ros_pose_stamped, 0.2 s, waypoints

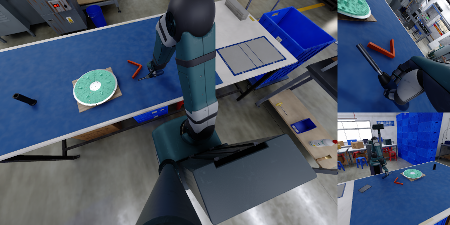R 544 79 66, 2 -8 -100, 97 25 0, 24, tips 16 29 123, 21 68 125, 4 68 124. Base. Camera -7 155 716, 34 -12 -93, -33 -95 0
pose: {position: {x: 0.5444, y: 0.0793, z: 0.0657}, orientation: {x: 0.611, y: 0.790, z: -0.026, w: 0.034}}
gripper: {position: 0.0236}
thumb: {thumb_x: 0.0162, thumb_y: 0.0292, thumb_z: 0.1234}
index: {index_x: 0.0209, index_y: 0.0679, index_z: 0.1251}
middle: {middle_x: 0.0040, middle_y: 0.0677, middle_z: 0.1244}
base: {forward: 0.0000, left: 0.0000, turn_left: 0.000}

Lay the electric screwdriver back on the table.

pose: {position: {x: 0.5415, y: 0.0789, z: 0.0586}, orientation: {x: 0.593, y: 0.803, z: -0.035, w: 0.047}}
gripper: {position: 0.0086}
thumb: {thumb_x: 0.0190, thumb_y: 0.0542, thumb_z: 0.1143}
index: {index_x: 0.0200, index_y: 0.0518, index_z: 0.1203}
middle: {middle_x: 0.0042, middle_y: 0.0606, middle_z: 0.1222}
